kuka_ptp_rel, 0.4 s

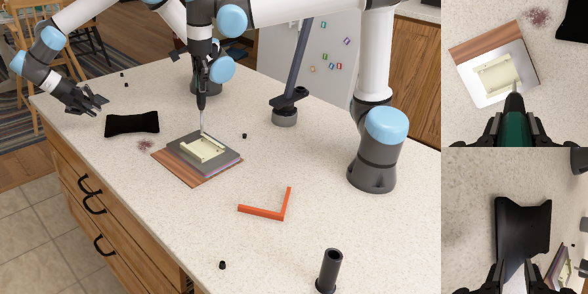R joints -18 37 79 72 81 99, 598 -412 87, -62 35 -70, -61 35 71, 24. L joints 44 10 93 103 90 23, 362 -65 249, 0 0 -100, -37 -93 0, 29. Camera 1036 817 761, -54 -62 -57, -76 65 1

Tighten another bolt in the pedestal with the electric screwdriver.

L: PTP_REL {A1 -0.01, A2 0.35, A3 1.01, A4 1.36, A5 0.00, A6 -0.01}
L: GRIP(0.0)
